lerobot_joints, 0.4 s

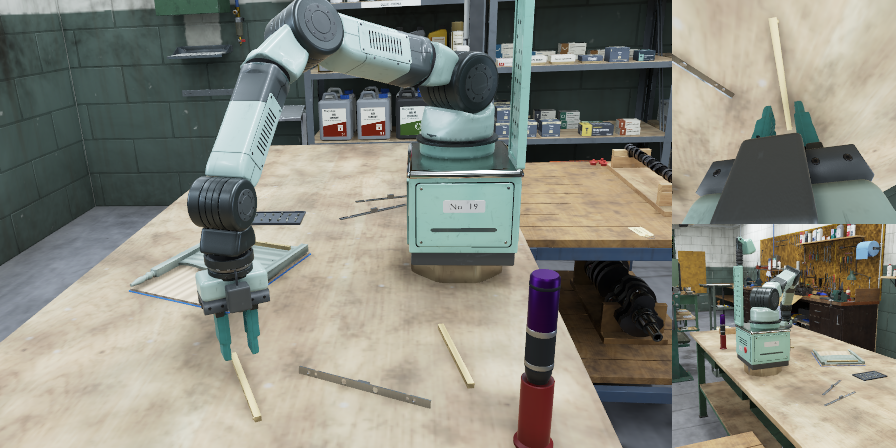R joints -40 68 25 75 -34 45 -44, 344 445 819, 0 0 -100, 87 49 0, 30. Camera 81 1213 1284, 13 -93 -33, -99 -12 -5
{"j1.pos": -39.7, "j2.pos": 67.6, "j3.pos": 25.4, "j4.pos": 74.6, "j5.pos": -33.7, "j6.pos": 45.2, "j7.pos": -44.4, "grip.pos": 32}

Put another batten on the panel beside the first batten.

{"j1.pos": -41.2, "j2.pos": 69.8, "j3.pos": 24.8, "j4.pos": 71.8, "j5.pos": -33.2, "j6.pos": 45.5, "j7.pos": -42.7, "grip.pos": 32}
